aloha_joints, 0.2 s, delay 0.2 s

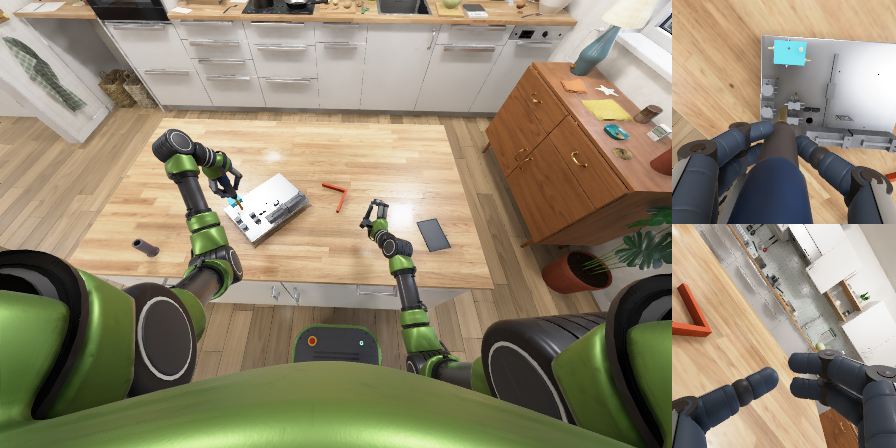R joints -6 -9 97 32 -38 -3, 619 -122 149, 99 12 2, 4 -49 87, 8, tips 0 -13 130, 12 12 130, -12 12 131. L joints 26 29 92 38 -104 124, 597 403 236, -4 0 -100, 70 -71 -3, 19, tips 0 16 144, 12 -18 146, -12 -20 147. Torso joints 647. Base. Camera 101 4 876, 50 2 -87, 4 -100 0
[0.454, 0.502, 1.609, 0.659, -1.819, 2.170, 0.15, 0.000, 0.016, 0.144, 0.012, -0.018, 0.146, -0.012, -0.020, 0.147, -0.112, -0.157, 1.697, 0.566, -0.655, -0.060, 0.06, 0.000, -0.013, 0.130, 0.012, 0.012, 0.130, -0.012, 0.012, 0.131, 0.647, 0.000, 0.000, 0.000]

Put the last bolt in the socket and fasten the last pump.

[0.529, 0.500, 1.530, 0.637, -1.743, 2.076, 0.03, 0.000, -0.012, 0.129, 0.012, 0.005, 0.136, -0.012, 0.007, 0.135, -0.112, -0.157, 1.697, 0.566, -0.654, -0.060, 0.06, 0.000, -0.013, 0.129, 0.012, 0.012, 0.130, -0.012, 0.012, 0.131, 0.648, 0.000, 0.000, 0.000]
